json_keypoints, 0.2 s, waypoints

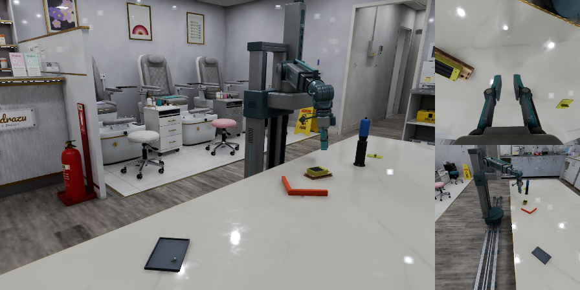R 475 -366 87, 11 3 -99, -34 94 -1, 24. Base. Camera 1039 -1548 425, -70 66 -27, 69 73 0
{"arm": {"points": [461.7, -370.0, 206.4, 483.0, -386.7, 87.5, 467.9, -345.4, 87.1]}, "base": [0.0, 0.0, 0.000]}

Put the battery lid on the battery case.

{"arm": {"points": [452.4, -302.3, 205.7, 475.3, -312.7, 86.4, 448.2, -278.1, 86.2]}, "base": [0.0, -0.3, 0.000]}
